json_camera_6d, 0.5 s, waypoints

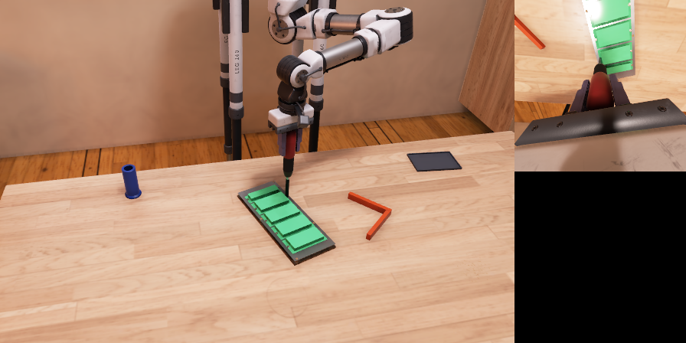R 86 -62 1281, -1 80 60, -87 29 -40, 35. Base. Camera 894, 0 -81 -59
{"arm": {"position": [0.086, -0.062, 1.281], "rotation": [0.489, 0.525, -0.697, -0.872, 0.289, -0.395], "gripper": 0.035}, "base": [0.000, 0.000, 0.000]}

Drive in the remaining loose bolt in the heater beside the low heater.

{"arm": {"position": [0.087, -0.059, 1.282], "rotation": [0.490, 0.519, -0.700, -0.872, 0.287, -0.397], "gripper": 0.000}, "base": [0.000, 0.000, 0.000]}
